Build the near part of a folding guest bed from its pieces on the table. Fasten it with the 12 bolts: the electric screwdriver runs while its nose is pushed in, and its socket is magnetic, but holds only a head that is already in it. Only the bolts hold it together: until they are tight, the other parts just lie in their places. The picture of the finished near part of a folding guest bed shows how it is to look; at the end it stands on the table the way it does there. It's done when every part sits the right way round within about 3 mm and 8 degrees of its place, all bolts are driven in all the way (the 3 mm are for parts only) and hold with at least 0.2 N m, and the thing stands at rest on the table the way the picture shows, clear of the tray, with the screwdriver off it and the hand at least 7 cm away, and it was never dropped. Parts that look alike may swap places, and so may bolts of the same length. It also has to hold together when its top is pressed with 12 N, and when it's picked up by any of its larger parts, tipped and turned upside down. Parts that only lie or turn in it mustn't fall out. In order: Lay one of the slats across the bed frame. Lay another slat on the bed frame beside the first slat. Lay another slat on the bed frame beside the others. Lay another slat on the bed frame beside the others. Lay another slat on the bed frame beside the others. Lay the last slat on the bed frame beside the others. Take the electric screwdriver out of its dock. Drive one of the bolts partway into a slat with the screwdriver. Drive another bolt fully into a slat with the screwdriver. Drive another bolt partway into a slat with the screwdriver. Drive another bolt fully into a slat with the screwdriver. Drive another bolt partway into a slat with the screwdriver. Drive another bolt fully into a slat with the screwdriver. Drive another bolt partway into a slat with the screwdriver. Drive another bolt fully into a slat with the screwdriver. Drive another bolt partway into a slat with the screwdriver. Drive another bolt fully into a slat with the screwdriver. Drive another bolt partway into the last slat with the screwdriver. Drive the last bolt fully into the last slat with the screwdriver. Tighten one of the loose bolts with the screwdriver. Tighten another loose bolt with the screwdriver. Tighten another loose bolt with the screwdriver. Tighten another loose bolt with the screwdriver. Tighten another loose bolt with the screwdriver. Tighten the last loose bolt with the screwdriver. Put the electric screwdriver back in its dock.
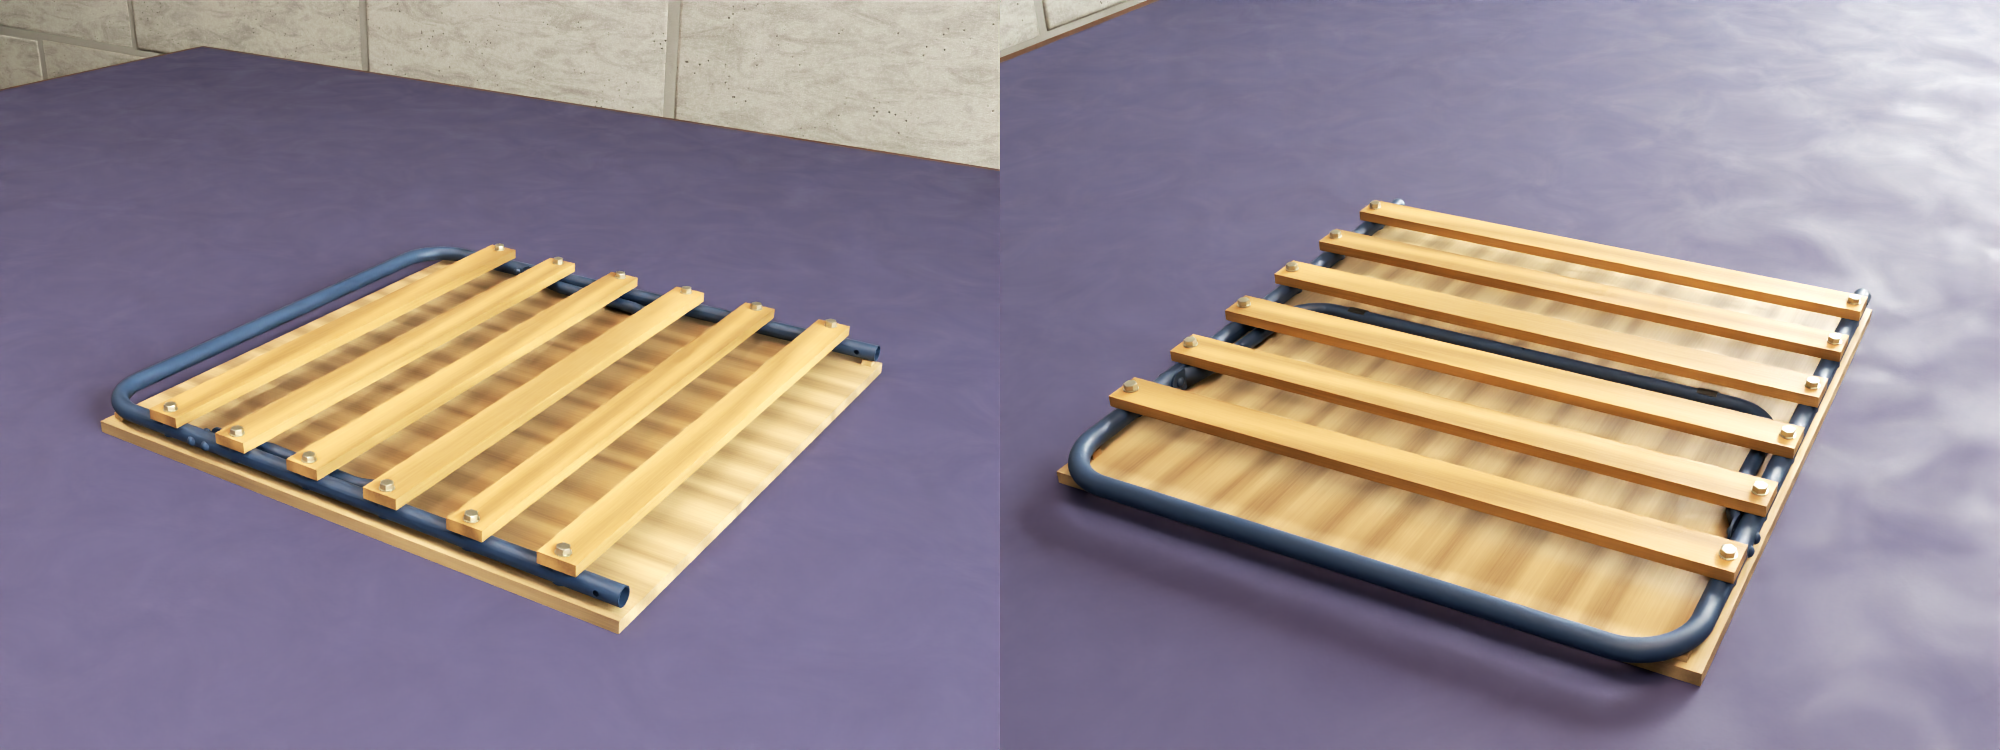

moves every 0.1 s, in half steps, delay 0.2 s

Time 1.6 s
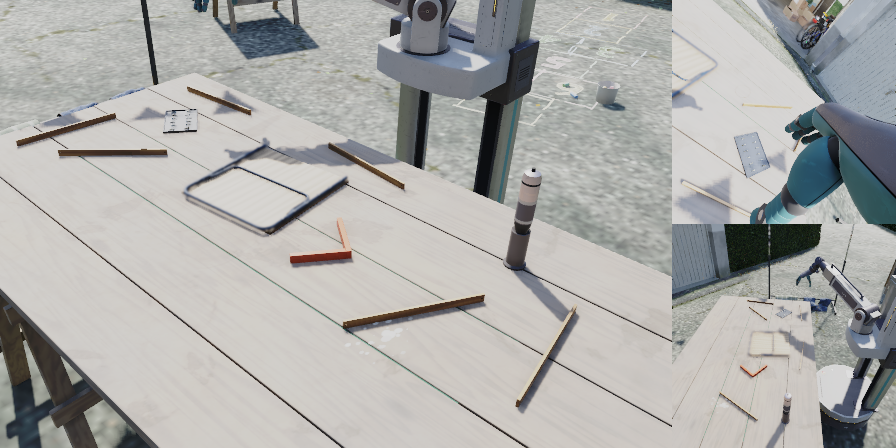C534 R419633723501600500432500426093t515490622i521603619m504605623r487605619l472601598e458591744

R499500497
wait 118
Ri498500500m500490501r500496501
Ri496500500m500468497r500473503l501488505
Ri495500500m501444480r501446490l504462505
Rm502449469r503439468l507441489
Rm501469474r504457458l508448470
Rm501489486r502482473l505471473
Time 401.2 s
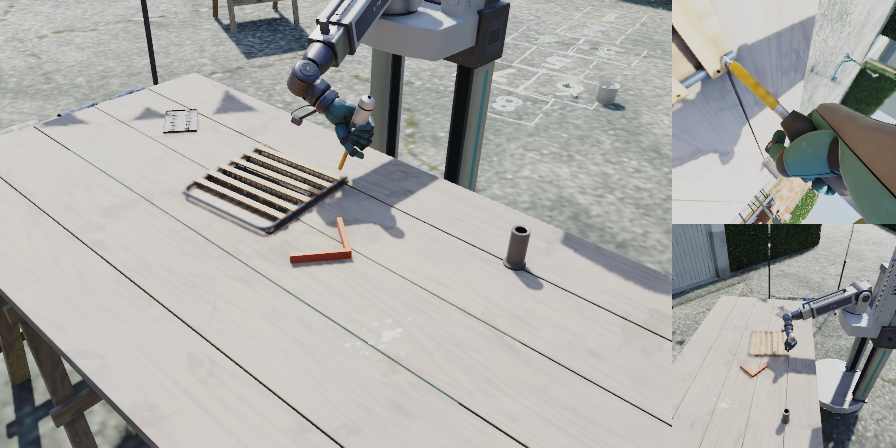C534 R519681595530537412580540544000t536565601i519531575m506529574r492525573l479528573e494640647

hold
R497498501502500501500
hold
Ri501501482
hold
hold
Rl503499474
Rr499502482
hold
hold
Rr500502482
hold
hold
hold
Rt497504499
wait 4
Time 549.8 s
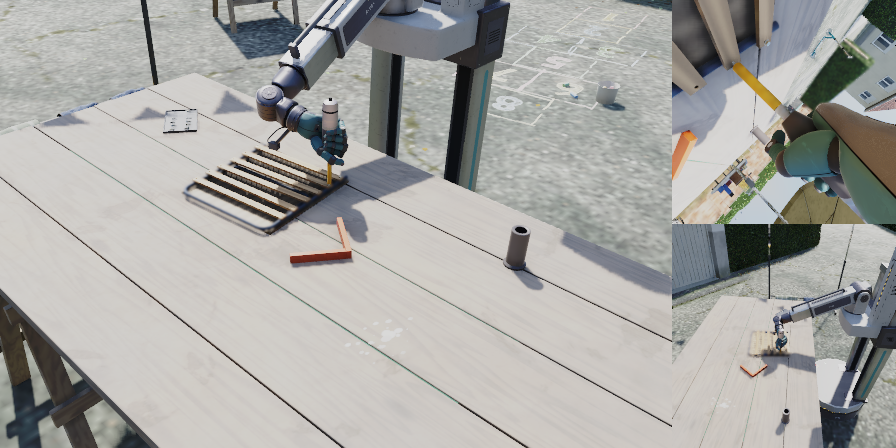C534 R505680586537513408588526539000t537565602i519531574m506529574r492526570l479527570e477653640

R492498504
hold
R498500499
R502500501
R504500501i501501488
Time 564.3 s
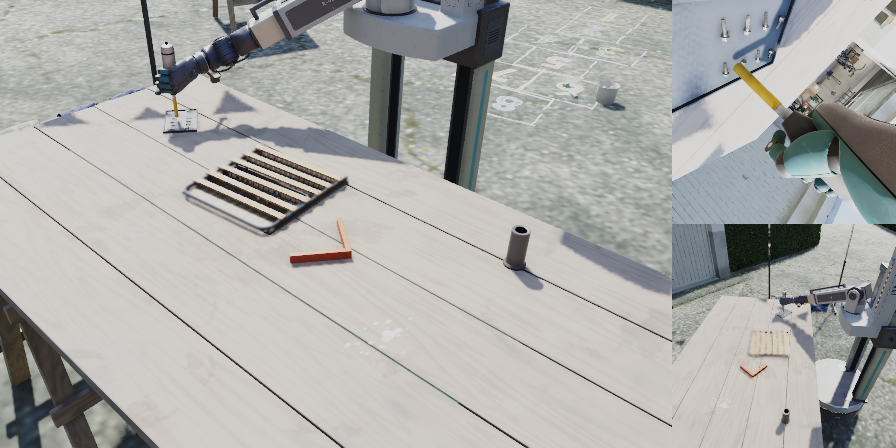C534 R371683701401512512492527404000t536565602i519532573m506528574r492526569l479527570e444655723

hold
Rr499503483
hold
Rl503500481
Rm499500498
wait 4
Ri502500488m501500499
Rr500503483
hold
Ri501500488
hold
hold
hold
R496498499
R489498502
R484500505m500501498
R484500505l504501481
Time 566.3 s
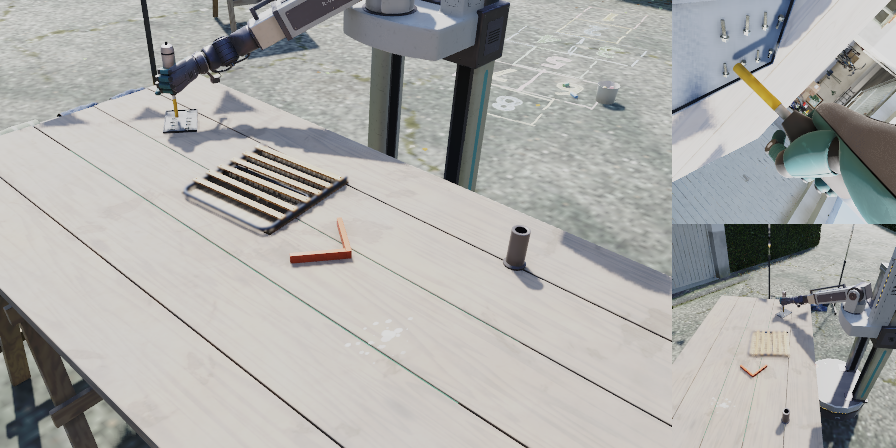C534 R370683701402512512491527404000t537565602i519531573m506529574r492526569l479527570e444655723

R488502504i500500488
R493504502
R498506499
R501506498m500500499
R501506498
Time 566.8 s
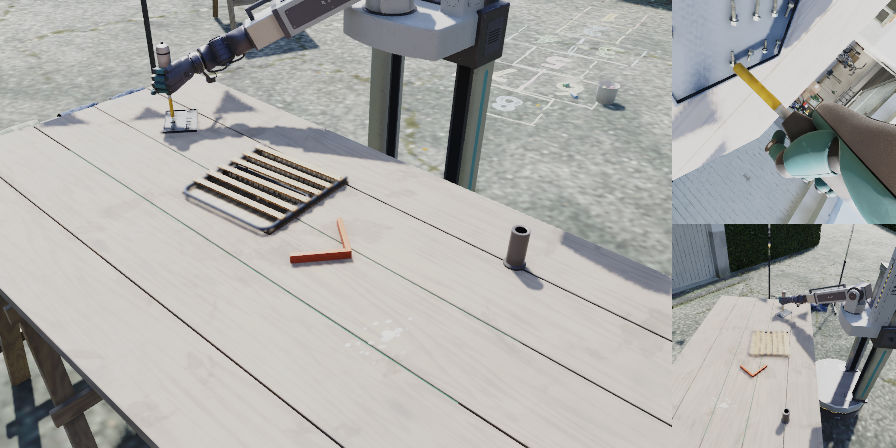C534 R367684702402512512492527404000t537565602i519531573m506529574r492526569l479527570e441656724

Rr501503484
Rm500499498
hold
Rl503500481
hold
Rr500503483
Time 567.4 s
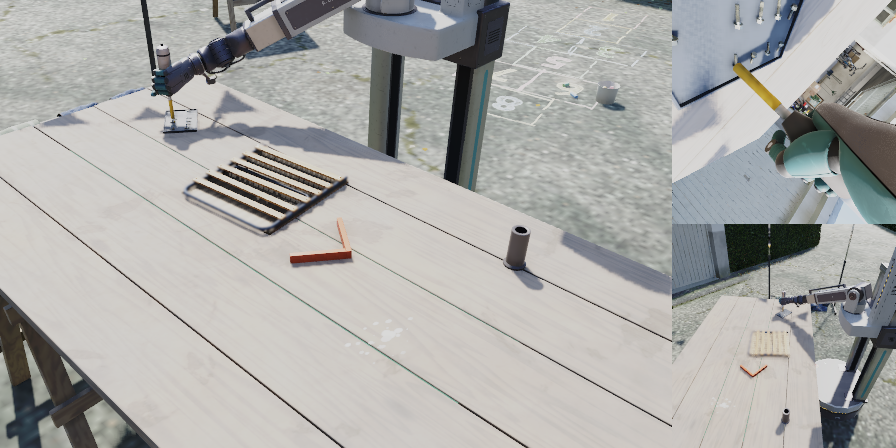C534 R367685702402513512492527404000t536565602i519531573m506529574r492526570l479527570e440657724

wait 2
Ri501500488
hold
R499500496501490498500
R498500493500478500500m500500499r499503484
R497500490498470499500
R495500490498466499500
R495500490501464498500
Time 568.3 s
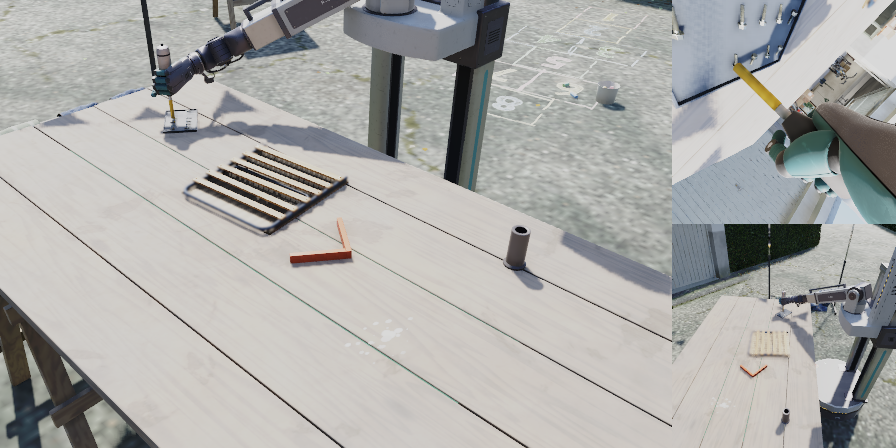C534 R367685701401512502501527404000t536565602i519531573m506529574r492526569l479527570e439657727

R498500489501462498500
R499500489500462500500
R499502491500462500500l504501481
R499502491500462500500
R500502494500462500500r500503484
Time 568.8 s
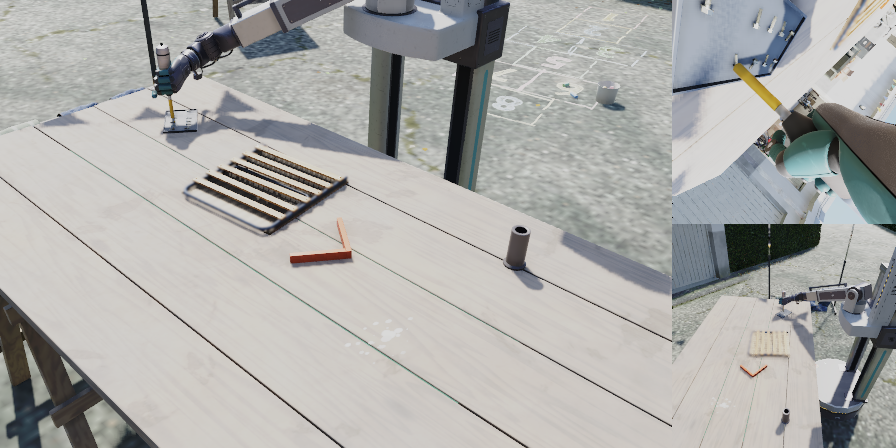C534 R367685697405513471531527409000t536565602i519531573m506529574r491526569l479527570e430657735

R500500494500462500500
R501500492500462500500
R503502492500462500500
R505502493500462500500
R504500495500462500500
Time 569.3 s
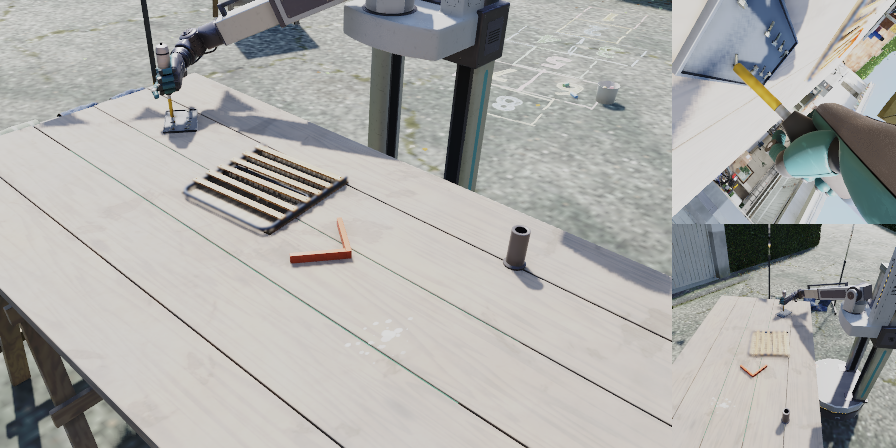C534 R369685695420513442559526424000t536565602i519531573m506529574r491526569l479527570e417658742

R504500495500462500500r501503484
R506502496500466500500
R506500496500468500500m500500498
R506500496500470500500
R504502495500472500500l503500481
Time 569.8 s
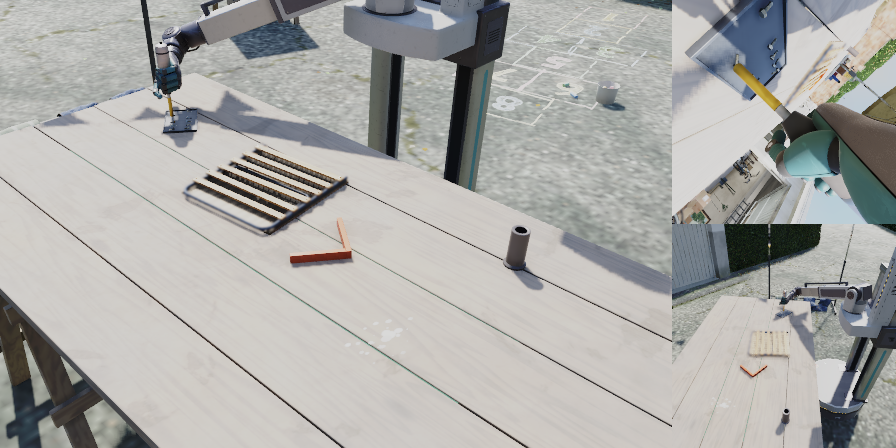C534 R372685693442513420580526446000t536565602i519531573m506529574r492526569l479527570e404659746

R503502497500474500500
R503500497500478500500r500503484
hold
hold
R501500498499498502500
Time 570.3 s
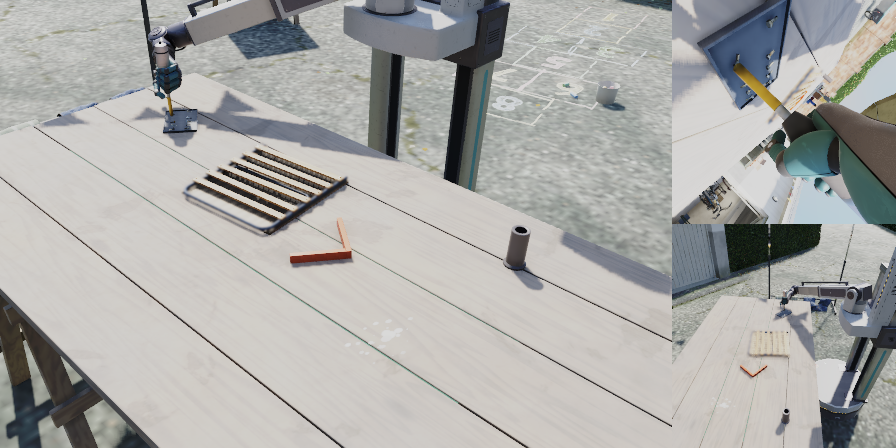C534 R374685693460513409590526464000t536565602i519531573m506529574r492526569l479527570e393659746

hold
hold
hold
Rr499503484
hold
